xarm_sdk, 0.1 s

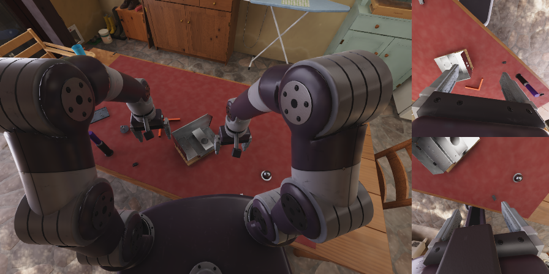R 319 -145 1105, 1 1 -100, 0 -100 -1, 94. L 391 132 1135, 0 0 -100, 0 100 0, 94. Base. Camera 9 -12 1692, 53 -7 -84, -13 -99 0
right.set_servo_cartesian([319.3, -144.9, 1104.9, -179.7, -0.4, -0.2])
right.set_gripper_position(850)
left.set_servo_cartesian([391.4, 131.9, 1135.3, 179.8, -0.2, 179.9])
left.set_gripper_position(850)
base.move(0.0, 0.0, 0.0)

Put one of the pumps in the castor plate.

right.set_servo_cartesian([319.3, -144.9, 1104.9, -179.8, -0.3, -0.2])
left.set_servo_cartesian([391.5, 131.9, 1135.2, 179.9, -0.3, 179.9])
base.move(16.1, 47.6, -2.8)
